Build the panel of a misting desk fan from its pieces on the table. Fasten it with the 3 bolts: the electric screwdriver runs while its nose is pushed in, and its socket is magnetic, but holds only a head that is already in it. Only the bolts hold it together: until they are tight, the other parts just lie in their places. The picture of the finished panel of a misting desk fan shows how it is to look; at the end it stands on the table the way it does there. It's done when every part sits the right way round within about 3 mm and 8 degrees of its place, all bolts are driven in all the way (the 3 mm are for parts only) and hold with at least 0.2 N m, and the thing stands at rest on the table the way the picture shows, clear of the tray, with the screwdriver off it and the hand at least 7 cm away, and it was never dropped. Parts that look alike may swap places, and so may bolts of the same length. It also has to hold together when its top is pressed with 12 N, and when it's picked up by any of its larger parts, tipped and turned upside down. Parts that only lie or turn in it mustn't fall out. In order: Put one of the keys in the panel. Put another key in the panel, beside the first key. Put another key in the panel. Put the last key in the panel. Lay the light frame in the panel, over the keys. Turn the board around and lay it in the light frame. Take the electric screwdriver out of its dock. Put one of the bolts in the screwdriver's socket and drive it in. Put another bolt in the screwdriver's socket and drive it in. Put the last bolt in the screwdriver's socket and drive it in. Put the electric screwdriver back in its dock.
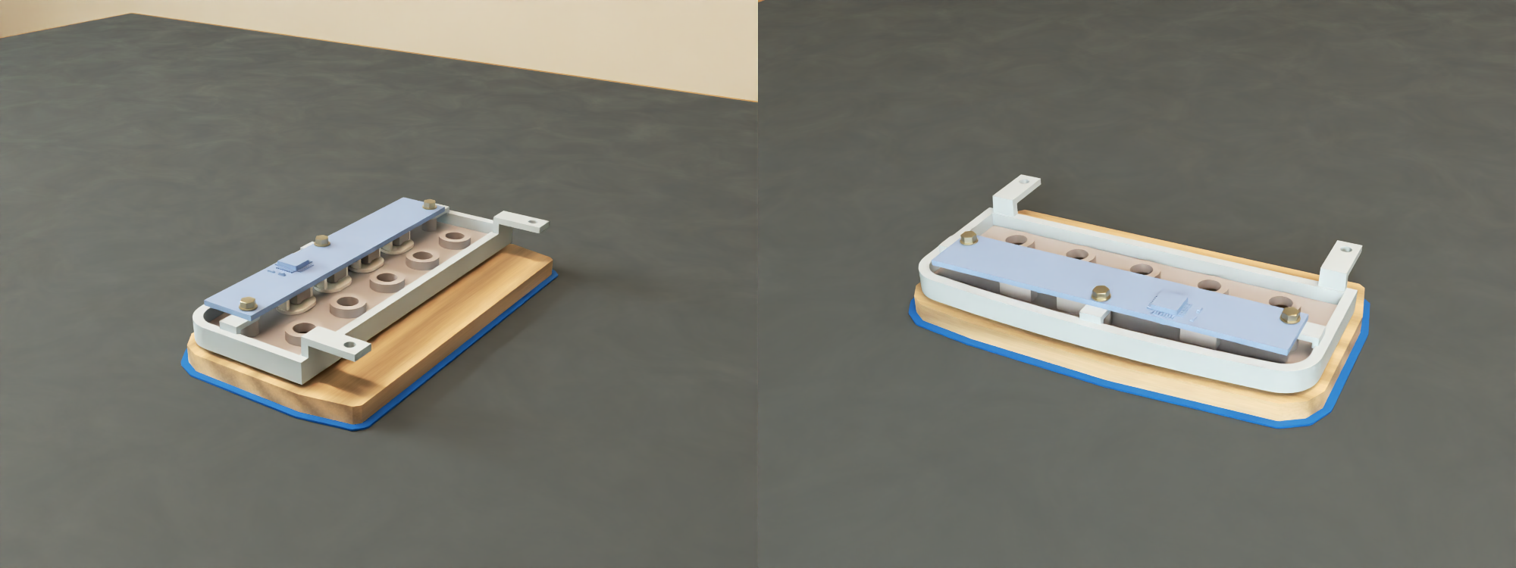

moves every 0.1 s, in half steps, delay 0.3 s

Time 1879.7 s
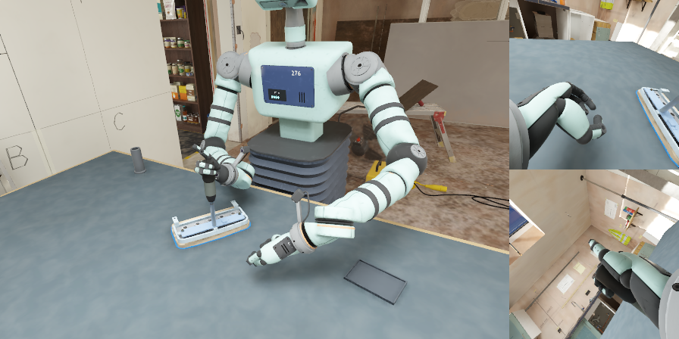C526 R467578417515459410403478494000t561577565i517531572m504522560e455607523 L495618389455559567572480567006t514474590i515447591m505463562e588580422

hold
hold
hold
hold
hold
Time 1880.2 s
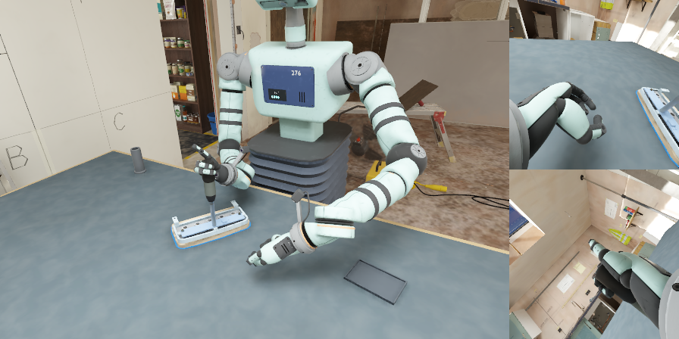C526 R466578417515459410403478493000t561577565i517531572m504521560e469611527 L495618389455559567572480567006t514474590i515447591m505463562e588580422

hold
hold
hold
hold
hold
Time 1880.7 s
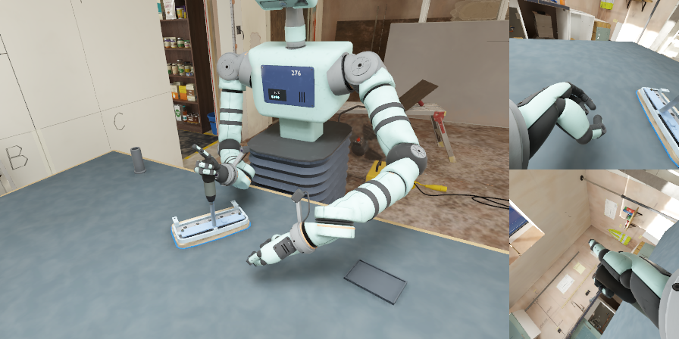C526 R466578417515459410403478494000t561577565i517531572m504522560e470611527 L495618389454559567572480567006t514474590i515447591m505463562e588580422

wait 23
R500500504
R500496504e487498494
R498494502
R498490502e483496492
R497482506
R497472510e484496498
R490464519
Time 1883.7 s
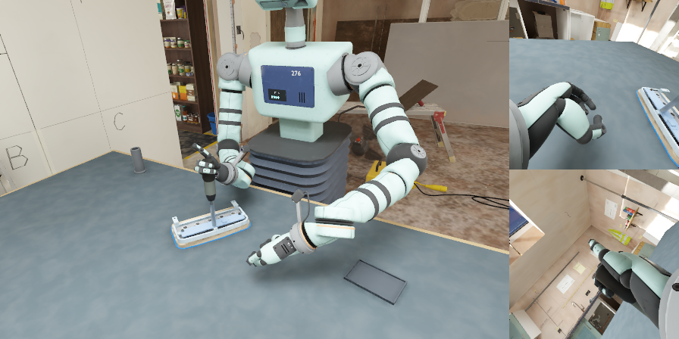C526 R466577417515459410403478494000t561577565i517530572m504521560e468611526 L495619389455559567572480567006t514474590i515447591m505463562e588580422

R477460530500496500500
R461458546500494500500
R449460561500494500500
R444458570498494500500
R442456574498494500500
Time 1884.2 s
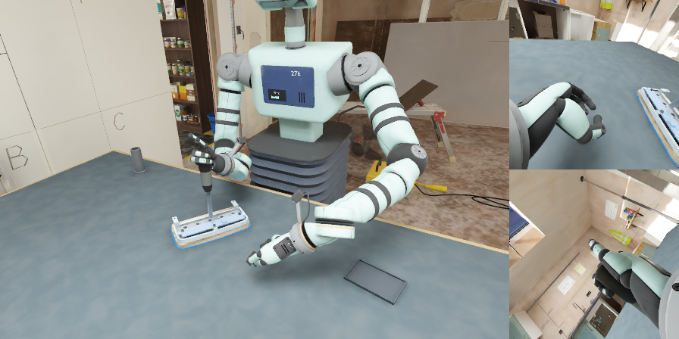C526 R464570420516458411403479493000t561577566i517530572m504521560e464611529 L495618389454559567572480567006t514474590i515447591m505463562e588580422

R442454574500494500500
R440456572500492500500
R440460572498492502500
R440464574498494502500
R439472576498494500500
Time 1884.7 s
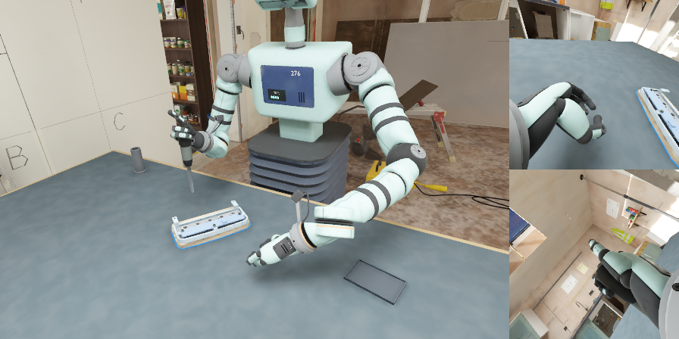C526 R449559439521458412403479487000t560577566i517530572m504521560e452610546 L495618389455559567572480567006t514474590i515447591m505463562e588580422

R441482578500492500500
R439490578500494500500
R437494578498494500500
R435498577498494500500
R433500577500494498500
